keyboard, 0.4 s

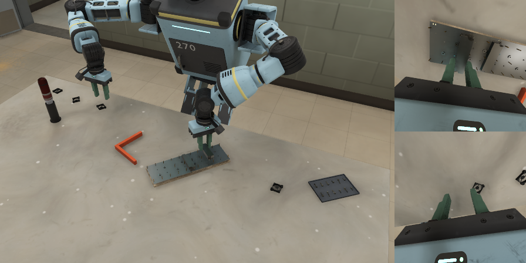R -427 814 1238, 0 100 0, -91 0 42, 45. L 25 861 952, 1 100 -1, -91 0 -41, 23. Base. Camera 921, 0 64 77, 100 0 0

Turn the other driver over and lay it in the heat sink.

L> a4 f9 s1 x22
